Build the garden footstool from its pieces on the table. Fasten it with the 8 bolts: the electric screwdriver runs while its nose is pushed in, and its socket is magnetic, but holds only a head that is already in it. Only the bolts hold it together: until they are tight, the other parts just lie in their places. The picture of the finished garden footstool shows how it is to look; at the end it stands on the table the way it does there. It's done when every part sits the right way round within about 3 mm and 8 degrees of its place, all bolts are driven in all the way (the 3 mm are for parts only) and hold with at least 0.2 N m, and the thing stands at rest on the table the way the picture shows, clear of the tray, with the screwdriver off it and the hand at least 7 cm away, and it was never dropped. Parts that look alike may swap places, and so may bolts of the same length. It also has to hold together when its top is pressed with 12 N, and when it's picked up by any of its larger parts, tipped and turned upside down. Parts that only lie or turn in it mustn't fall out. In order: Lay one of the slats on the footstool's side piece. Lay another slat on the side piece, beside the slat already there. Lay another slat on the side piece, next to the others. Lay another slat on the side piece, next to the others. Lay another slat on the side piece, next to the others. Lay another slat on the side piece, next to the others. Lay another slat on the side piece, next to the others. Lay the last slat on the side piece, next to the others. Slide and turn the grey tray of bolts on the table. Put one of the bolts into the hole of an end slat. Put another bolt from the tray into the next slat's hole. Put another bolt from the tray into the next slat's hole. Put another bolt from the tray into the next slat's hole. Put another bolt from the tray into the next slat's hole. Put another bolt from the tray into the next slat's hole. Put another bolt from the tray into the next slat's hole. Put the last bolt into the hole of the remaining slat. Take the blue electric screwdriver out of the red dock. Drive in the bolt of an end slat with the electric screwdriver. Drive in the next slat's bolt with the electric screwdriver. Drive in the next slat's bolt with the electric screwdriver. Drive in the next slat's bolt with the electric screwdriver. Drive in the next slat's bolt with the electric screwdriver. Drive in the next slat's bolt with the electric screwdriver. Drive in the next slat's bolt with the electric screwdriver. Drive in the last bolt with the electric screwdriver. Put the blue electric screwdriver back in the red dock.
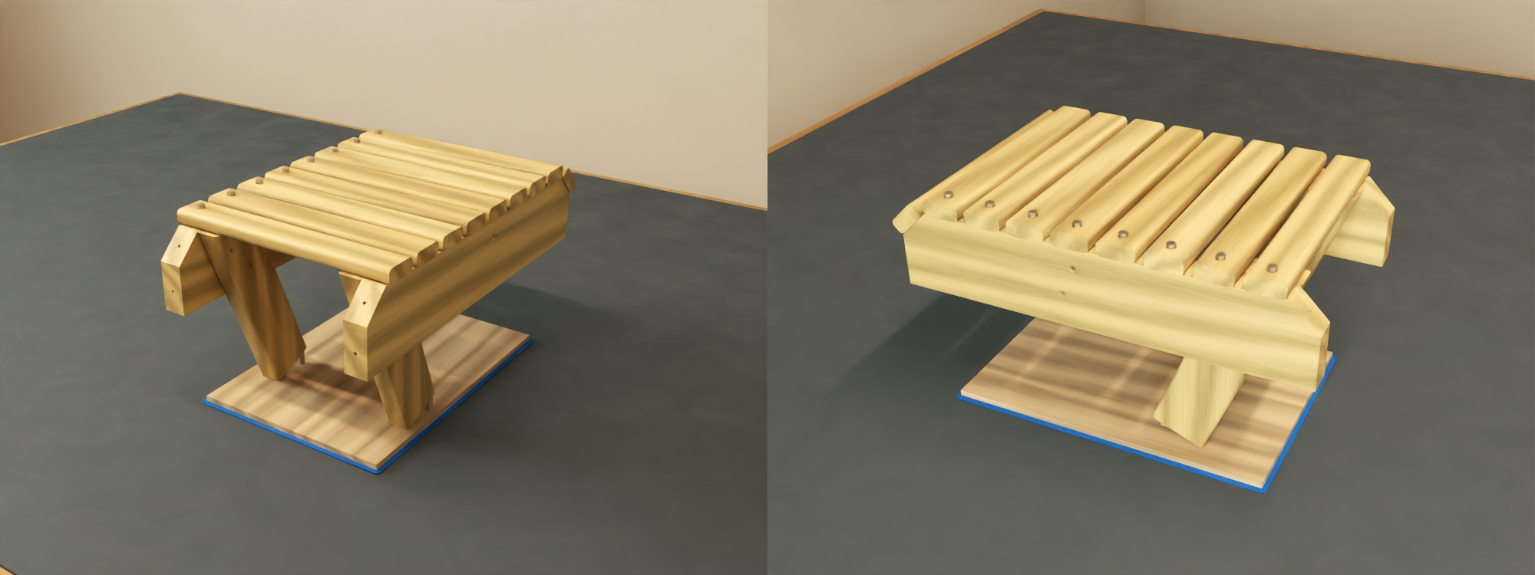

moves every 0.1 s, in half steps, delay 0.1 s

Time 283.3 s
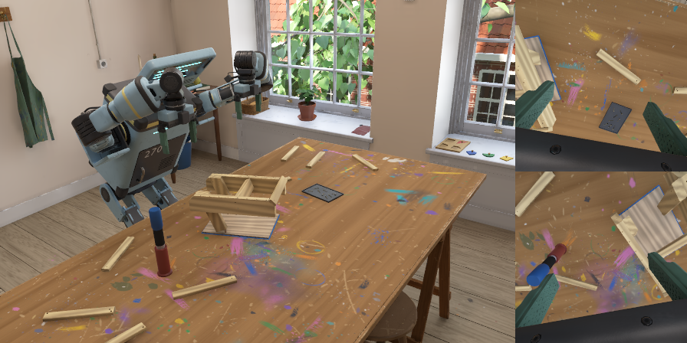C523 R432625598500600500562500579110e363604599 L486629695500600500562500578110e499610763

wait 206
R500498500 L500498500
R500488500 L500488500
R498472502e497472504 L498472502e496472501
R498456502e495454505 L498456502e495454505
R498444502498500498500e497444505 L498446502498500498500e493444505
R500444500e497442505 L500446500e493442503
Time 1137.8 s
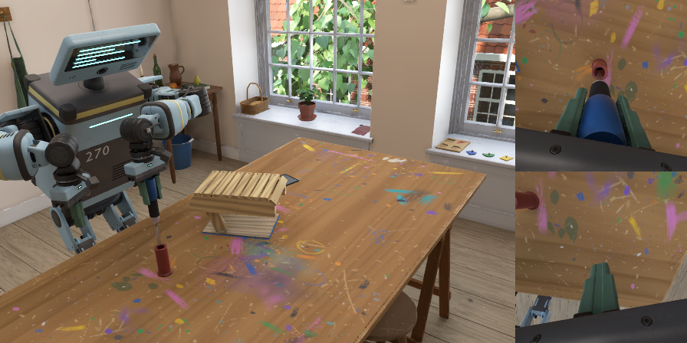C523 R375647518500600500475500403000e298595511 L417653553508599494438500421036e444598627

L503550496e501522496
L500552500
L500552500
L500544498
L500538500
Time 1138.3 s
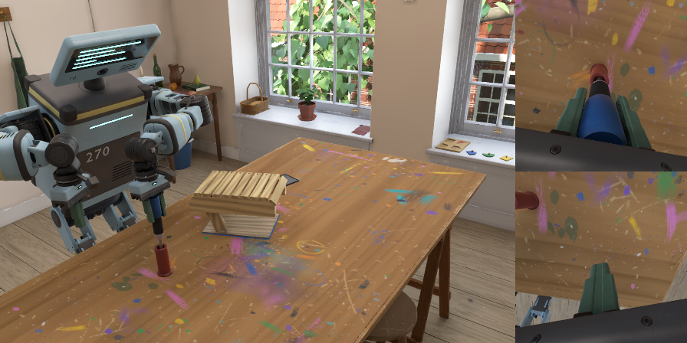C523 R375647518500600500475500403000e298595511 L417666552508599494438500421036e444605626

L500530500
L498522500
L498516500
L500510500
L500506498
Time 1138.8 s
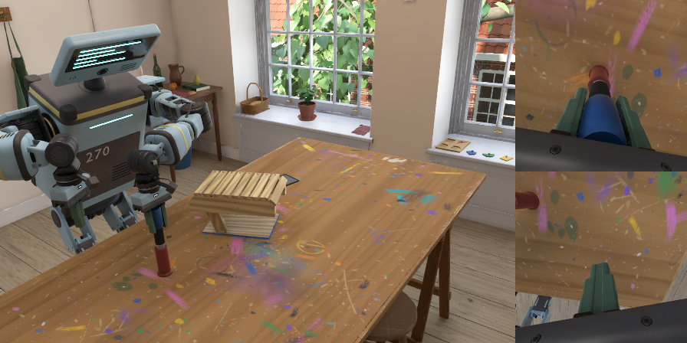C523 R375647518500600500475500403000e298595511 L417673552508600494438500422036e443609626

L500504498
hold
L502502498
hold
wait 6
R500500500500500500540 L502504498498500498516
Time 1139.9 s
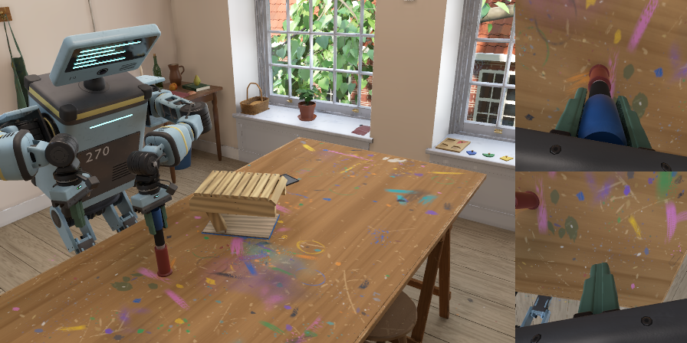C523 R375647518500600500475500403000e298595511 L417674552508600494438500422036e443609625

R500500500500500500540
R500500498500500500540
R500500500500500500532
hold
hold
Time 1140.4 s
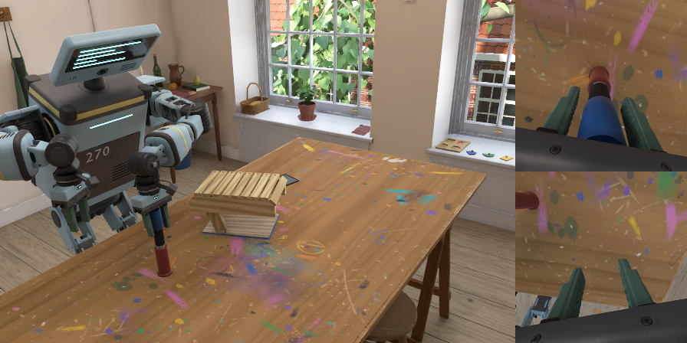C523 R375647518500600500475500403053e298595511 L417674552509599494438500422052e443609625

L500498500
L500490500
L500480500e500482500
L498466498
L498450498
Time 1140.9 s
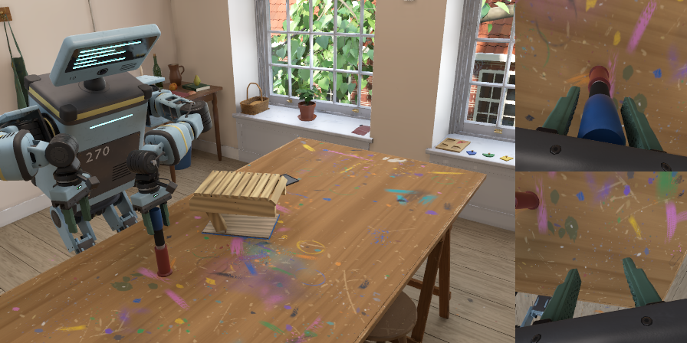C523 R375647518500600500475500403053e298595511 L417670552509599494438500422052e443606626

L500438500
L502432500
L500438500
L500450500
L500464500e497476504
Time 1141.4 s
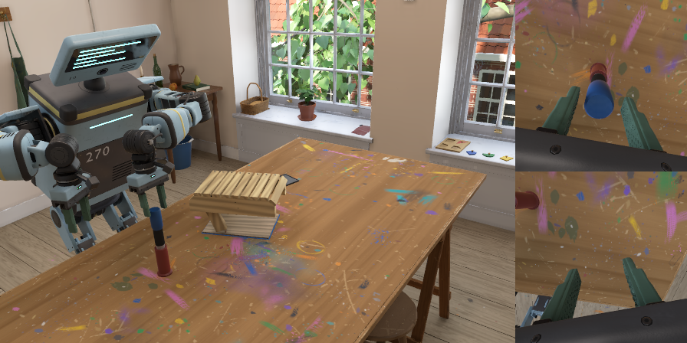C523 R375647518500600500475500403053e298595511 L417653552509599494438500422052e443598626

L500478500
L502490500
hold
hold
hold
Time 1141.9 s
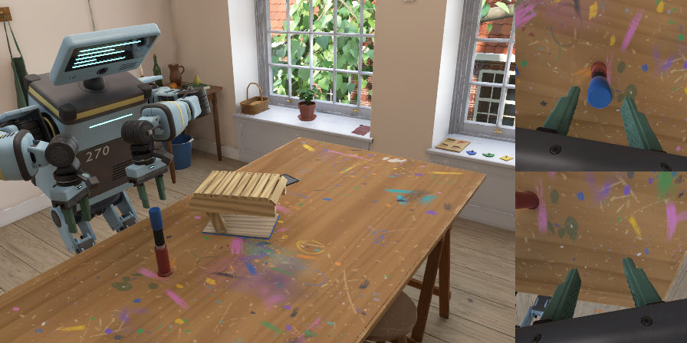C523 R375647518500600500475500403053e298595511 L417650552509599494438500422052e443596626

hold
hold
hold
hold
hold
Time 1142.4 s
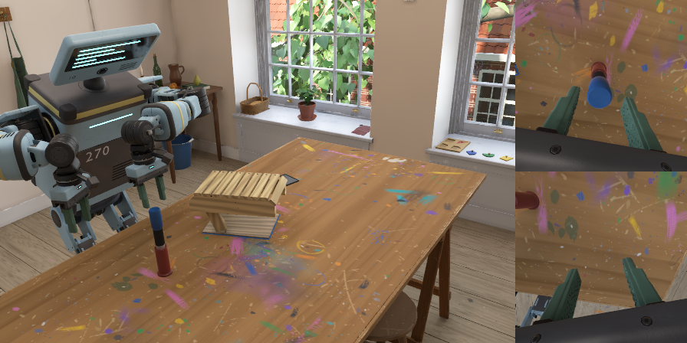C523 R375647518500600500475500403053e298595511 L417650552509599494438500422052e443596626

hold
hold
hold
hold
hold
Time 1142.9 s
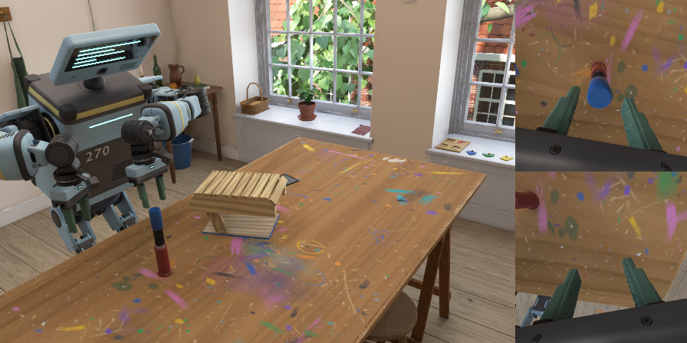C523 R375647518500600500475500403053e298595511 L417650552509599494438500422052e443596626

done
